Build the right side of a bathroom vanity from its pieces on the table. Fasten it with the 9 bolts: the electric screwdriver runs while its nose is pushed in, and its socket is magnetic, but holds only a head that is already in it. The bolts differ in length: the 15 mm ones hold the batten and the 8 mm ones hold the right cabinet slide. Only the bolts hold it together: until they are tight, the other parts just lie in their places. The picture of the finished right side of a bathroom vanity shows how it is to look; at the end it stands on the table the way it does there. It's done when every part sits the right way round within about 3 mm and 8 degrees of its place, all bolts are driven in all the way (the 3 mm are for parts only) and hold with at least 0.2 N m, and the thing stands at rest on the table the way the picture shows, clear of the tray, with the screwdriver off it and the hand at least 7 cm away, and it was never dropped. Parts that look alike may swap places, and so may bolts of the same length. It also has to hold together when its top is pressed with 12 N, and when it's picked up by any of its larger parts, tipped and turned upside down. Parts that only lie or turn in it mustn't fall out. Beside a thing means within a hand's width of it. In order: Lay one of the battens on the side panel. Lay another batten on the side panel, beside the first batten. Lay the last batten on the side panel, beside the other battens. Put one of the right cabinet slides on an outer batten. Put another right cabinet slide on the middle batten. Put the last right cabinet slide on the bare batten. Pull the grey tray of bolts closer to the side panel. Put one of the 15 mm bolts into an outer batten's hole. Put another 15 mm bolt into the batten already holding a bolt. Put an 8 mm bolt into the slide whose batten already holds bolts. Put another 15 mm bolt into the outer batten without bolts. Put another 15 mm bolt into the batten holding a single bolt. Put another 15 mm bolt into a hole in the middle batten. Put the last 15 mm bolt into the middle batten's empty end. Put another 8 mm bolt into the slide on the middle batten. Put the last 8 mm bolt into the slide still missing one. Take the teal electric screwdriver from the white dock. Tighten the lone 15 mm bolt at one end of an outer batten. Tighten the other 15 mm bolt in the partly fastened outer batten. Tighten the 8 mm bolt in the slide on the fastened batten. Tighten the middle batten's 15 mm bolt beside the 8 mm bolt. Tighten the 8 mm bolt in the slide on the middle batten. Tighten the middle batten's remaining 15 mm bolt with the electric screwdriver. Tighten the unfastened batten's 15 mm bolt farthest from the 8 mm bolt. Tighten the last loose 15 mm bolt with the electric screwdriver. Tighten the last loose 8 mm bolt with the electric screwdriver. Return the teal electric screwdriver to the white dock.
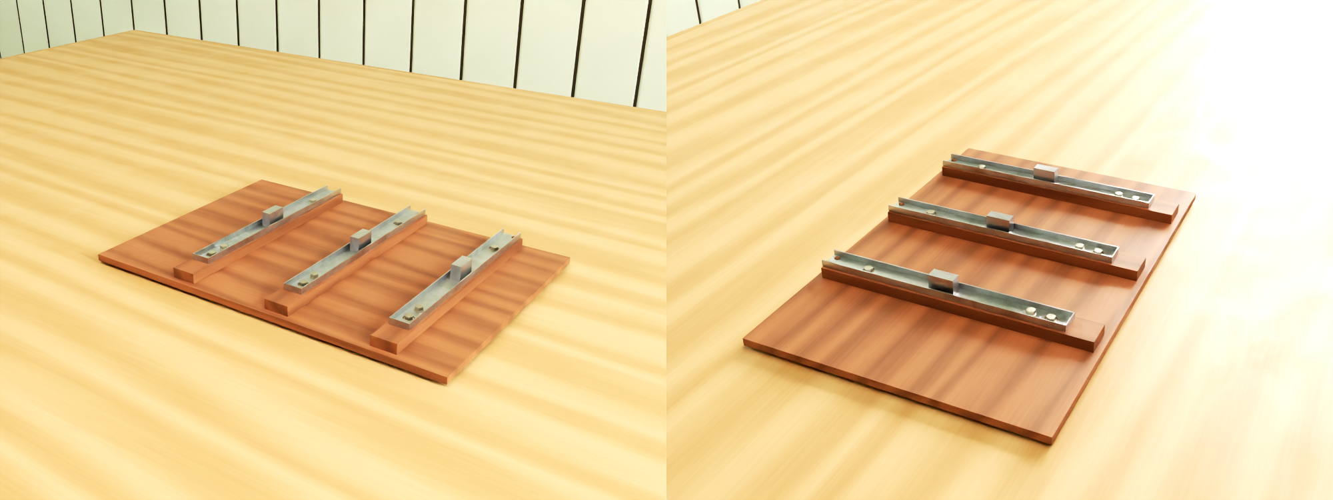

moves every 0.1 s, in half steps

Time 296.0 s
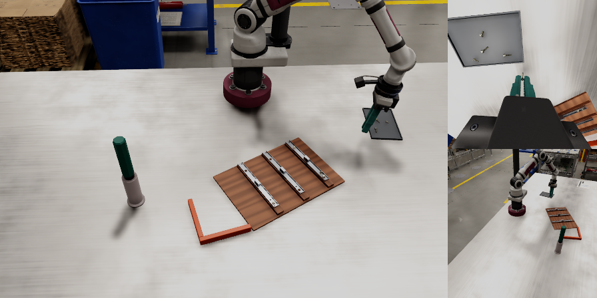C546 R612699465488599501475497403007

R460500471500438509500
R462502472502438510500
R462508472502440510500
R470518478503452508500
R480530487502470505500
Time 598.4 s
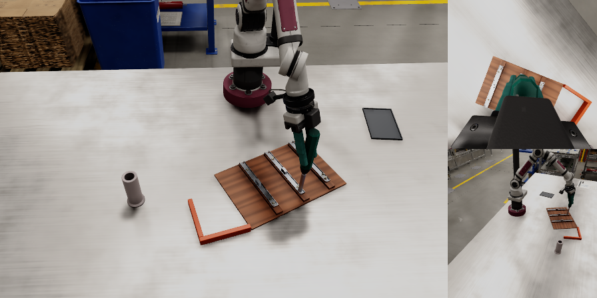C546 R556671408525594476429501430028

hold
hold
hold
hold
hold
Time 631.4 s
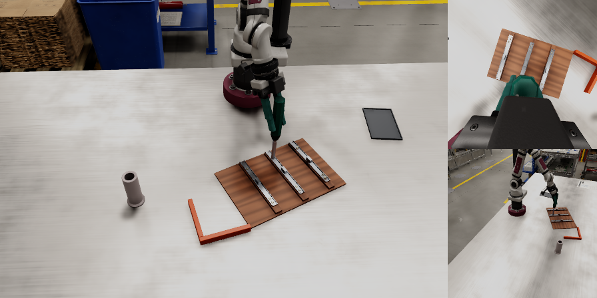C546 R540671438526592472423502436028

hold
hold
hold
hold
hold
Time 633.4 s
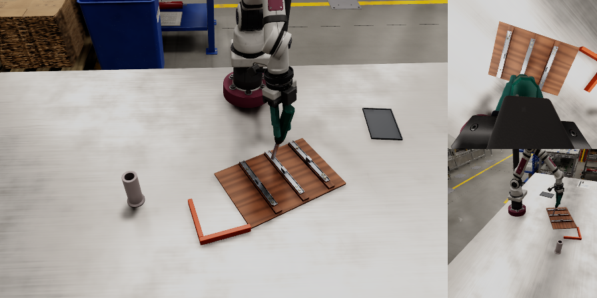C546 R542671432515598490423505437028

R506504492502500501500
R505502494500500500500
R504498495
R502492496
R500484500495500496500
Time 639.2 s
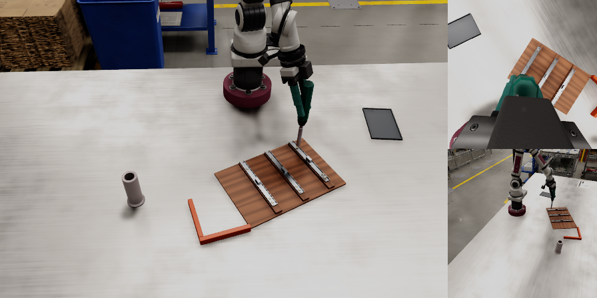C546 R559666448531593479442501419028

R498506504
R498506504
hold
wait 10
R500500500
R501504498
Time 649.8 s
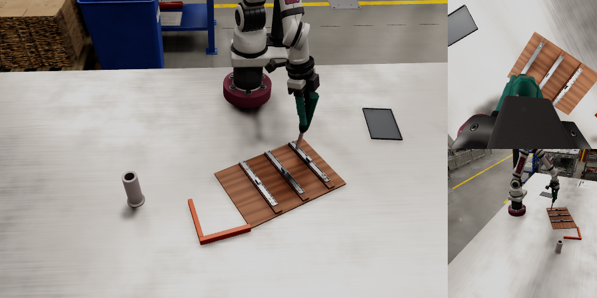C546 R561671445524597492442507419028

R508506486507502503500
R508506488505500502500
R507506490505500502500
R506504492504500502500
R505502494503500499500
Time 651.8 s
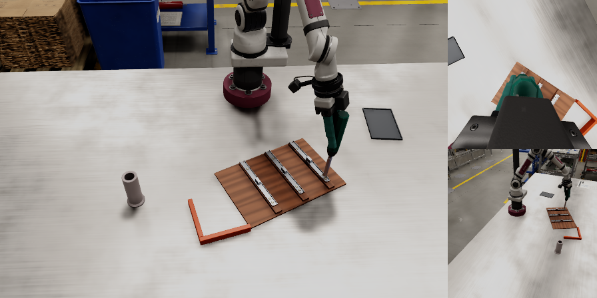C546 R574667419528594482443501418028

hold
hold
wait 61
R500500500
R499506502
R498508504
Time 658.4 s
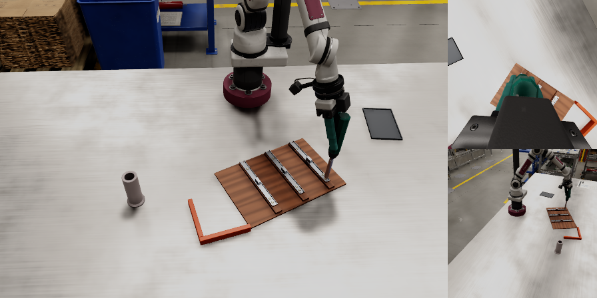C546 R575668418529594481443501418028

R498506504
R501508503
R502510501
R500512500
R499512502
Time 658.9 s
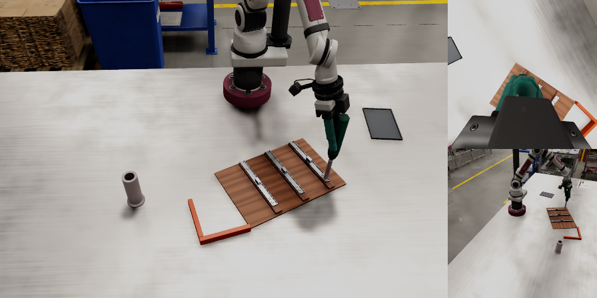C546 R574669418528594480443500418028

R498512504
R501512503
hold
hold
hold
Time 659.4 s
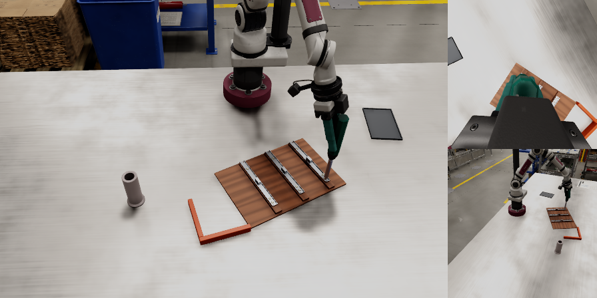C546 R574669418529594481443501418028

hold
R503512499499500497500
hold
hold
hold
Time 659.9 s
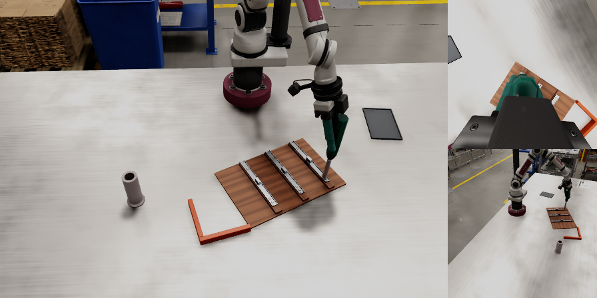C546 R574669419528594481443501418028

hold
hold
R500510500
hold
hold
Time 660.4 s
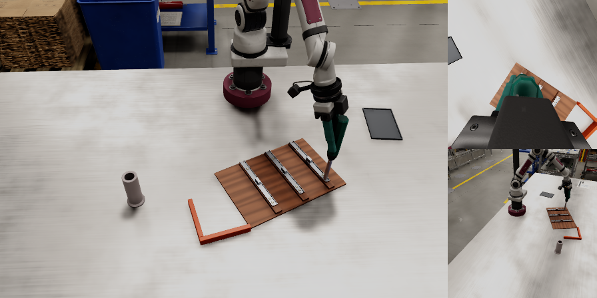C546 R574670419529594481443501418028

hold
R499508502
hold
hold
hold
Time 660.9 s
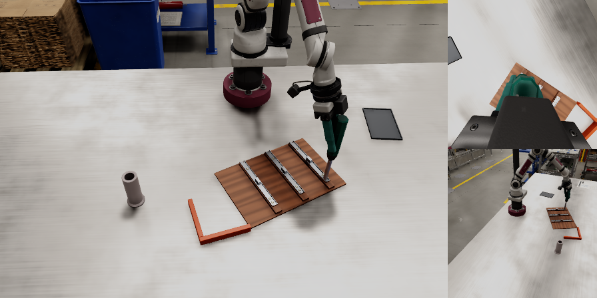C546 R574670419529594481443501418028

R502508501
hold
hold
hold
R499508502
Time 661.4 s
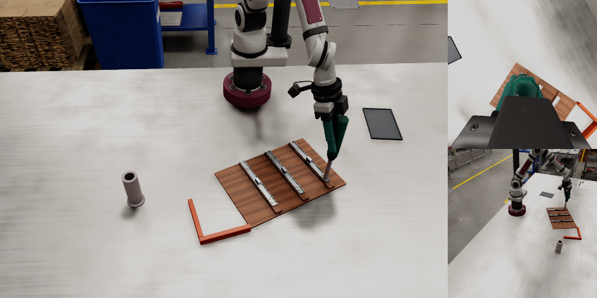C546 R574670419529594481443501418028

hold
hold
R500508500
hold
hold
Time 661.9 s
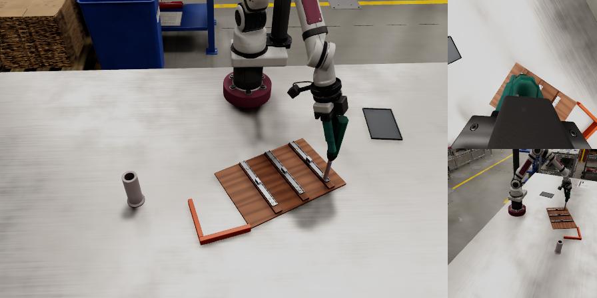C546 R574671419529594481443501418028

R499508502
hold
R502508501
hold
hold
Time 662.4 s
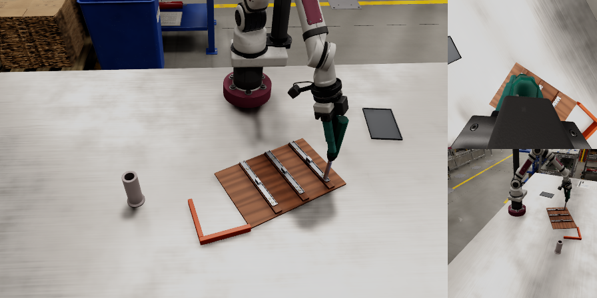C546 R574671419529594481443501418028

R500510500
hold
hold
R501508503
hold
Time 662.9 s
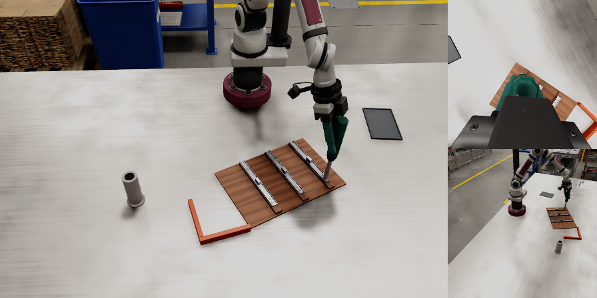C546 R574671419529594481443501418028

R502508501
hold
hold
hold
hold
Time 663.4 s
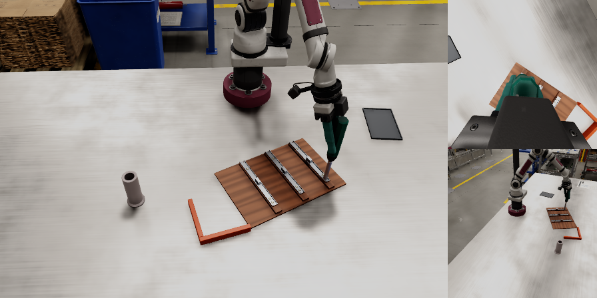C546 R574671419529594481443501418028

hold
hold
hold
hold
hold
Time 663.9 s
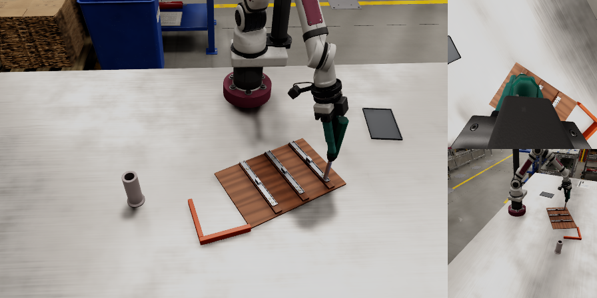C546 R574671419529594481443501418028

hold
hold
hold
hold
hold
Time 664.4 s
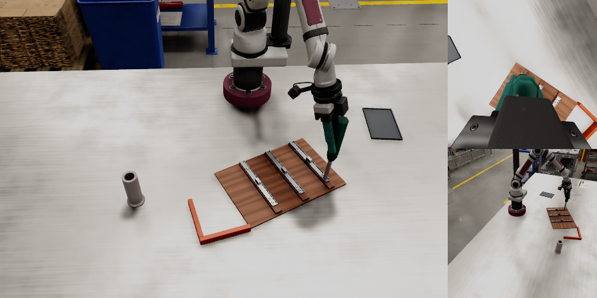C546 R574671419529594481443501418028

hold
hold
hold
R501504498504500502500
R502502495505500502500
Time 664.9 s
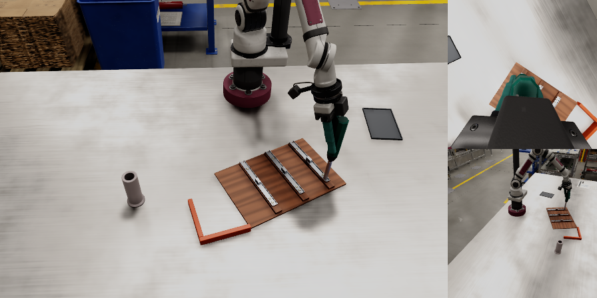C546 R574671419528594482443501418028

R506504492507500503500
R507504490509500504500
R508504488509500504500
R508504488509502504500
R508504488509500504500
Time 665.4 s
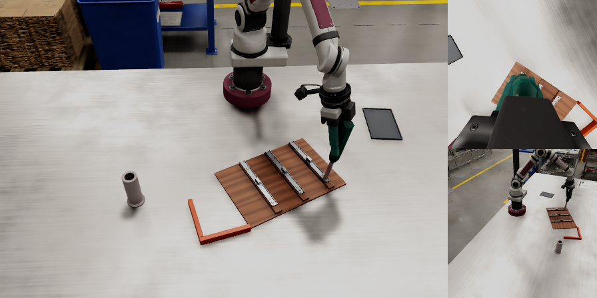C546 R576671416524597489443505418028

R508504488510500502500
R508506488510500502500
R508506488508502501500
R507506490506502501500
R507506490506500501500
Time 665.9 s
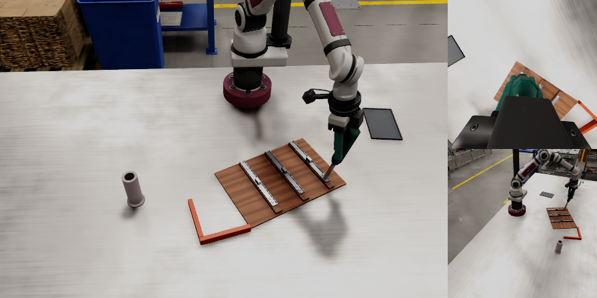C546 R577671413519598499442510419028

R505502494
R504498495501500498500
R503492497
R503484497497500497500
R497478501495500498500
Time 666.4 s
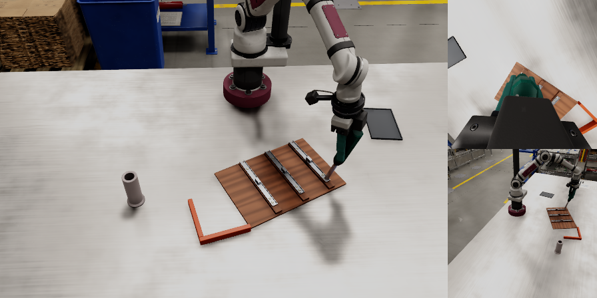C546 R578670412519598501442512419028

R493472510491500496500
R487468529484500491500
R481464542477500488500
R475464546476500489500
R479472537484500493500
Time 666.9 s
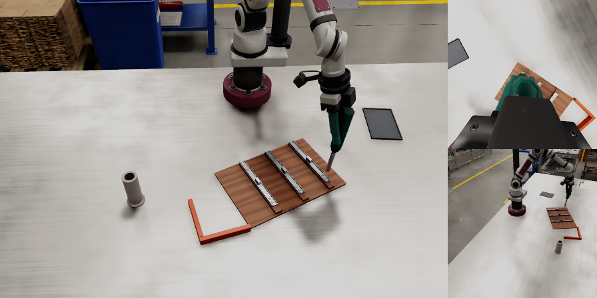C546 R575663418526596487443504418028

R489484519493500497500
hold
hold
hold
hold
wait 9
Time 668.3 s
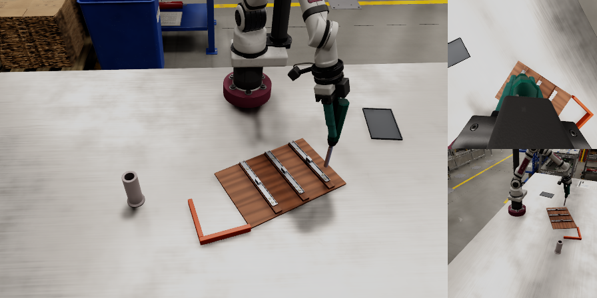C546 R573660422528594482443501418028

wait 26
R500500500
R499508502
R497516501
R497522501
R497524503
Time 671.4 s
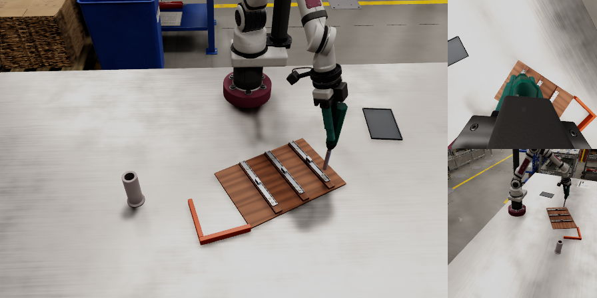C546 R573664422528594482443501418028

R497524503
R497522503
R497516501
R498510499
hold
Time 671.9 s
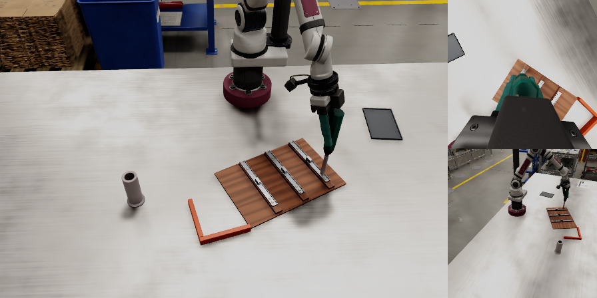C546 R572669422528594482443501418028

R498502499
hold
R497502501
hold
R496502500
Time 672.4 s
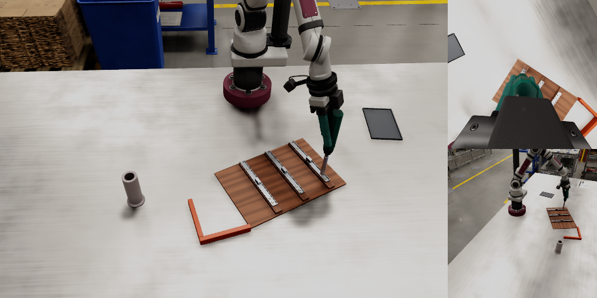C546 R572669422529594481443501418028

R494502499
R494500499
R498500499
R504500500
R506498501
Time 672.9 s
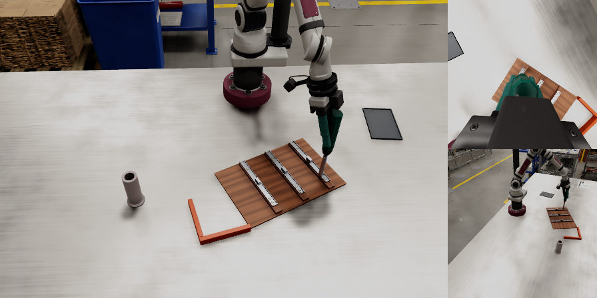C546 R571669422527594482443500418028

R506498501
hold
R504500500
R503502499
R504504500
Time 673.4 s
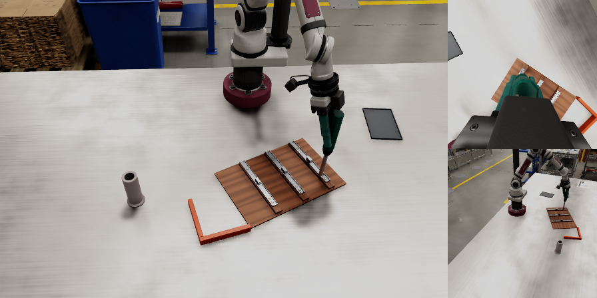C546 R572669422526595481443500418028

R504504502
R504506502
R504508502
R504510502
hold
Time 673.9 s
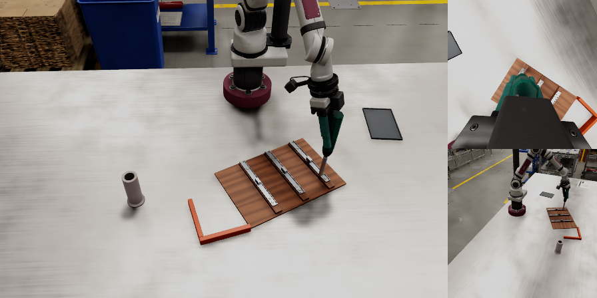C546 R572670422526595481443500418028

hold
R504508502
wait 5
R504508502
hold
hold
hold
R504510502
hold
hold
R504512502
hold
hold
hold
hold
R506514501
hold
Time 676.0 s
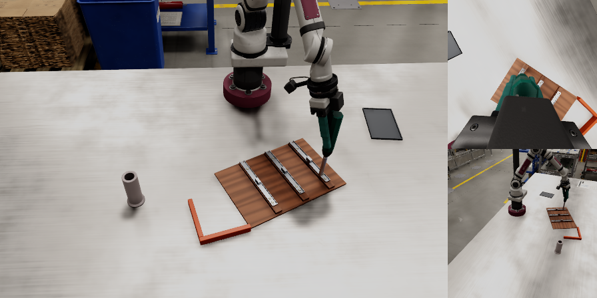C546 R572670422527595481443500418028

hold
hold
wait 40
R502512501
R500508500
R497504501
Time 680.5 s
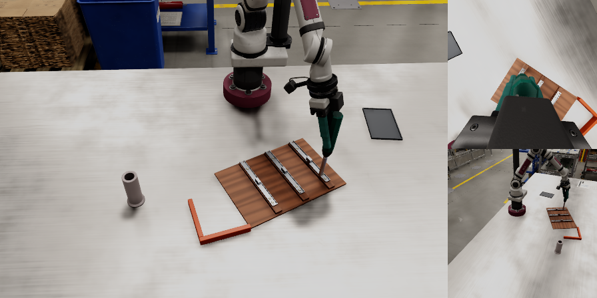C546 R572670422527594481443500418028

R497502501
R499498502
R500496500
R500492500
R501486498
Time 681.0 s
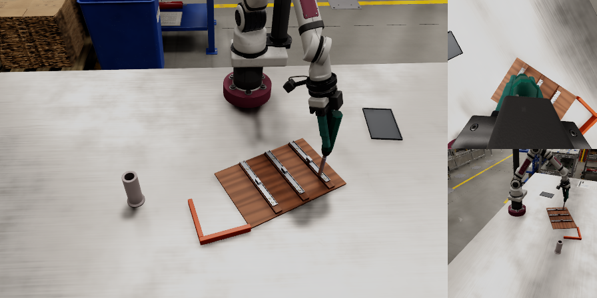C546 R571669422527594481443500418028

R502480501
R504476502
R505472502
R505470502
R504472502
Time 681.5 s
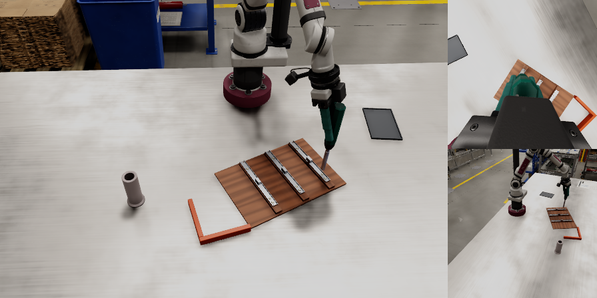C546 R572663422528594481443501418028

R502478501
R500486500
hold
hold
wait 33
R500500500
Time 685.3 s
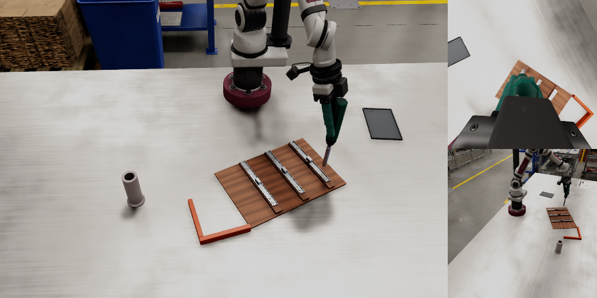C546 R572660422528594482443501418028

R501508498
R501516498
R501520498
R500522500
R501522498
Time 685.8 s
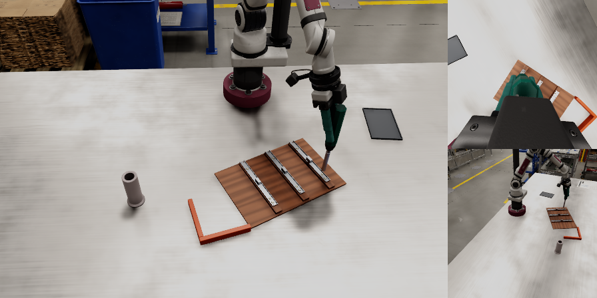C546 R572665422528594482443501418028

R503518499
R502510501
hold
hold
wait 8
R500500500
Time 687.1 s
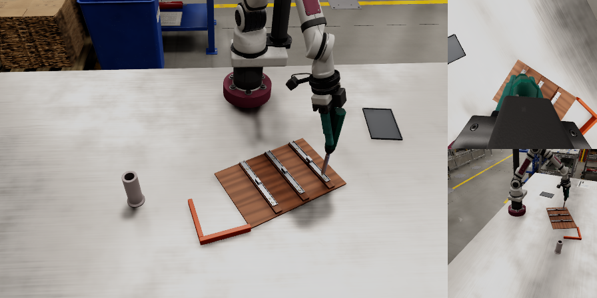C546 R573667422528594482443501418028

R498506499
R497510501
R499508502
R500506500
R500506500
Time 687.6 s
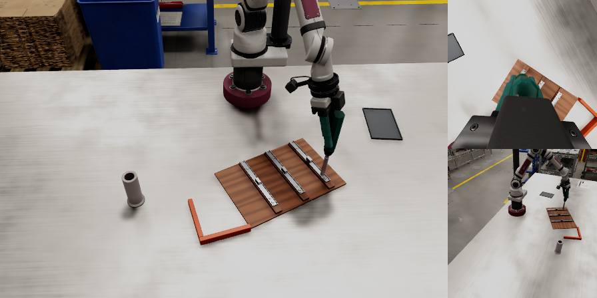C546 R573669422528594482443501418028

R500506500
R500508500
R500508500
hold
R500508500
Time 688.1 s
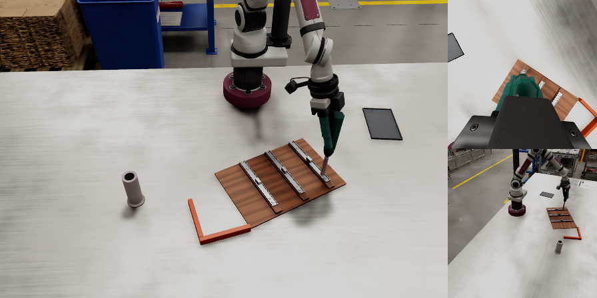C546 R573670422528594482443501418028

hold
hold
R497506501
hold
R500506500
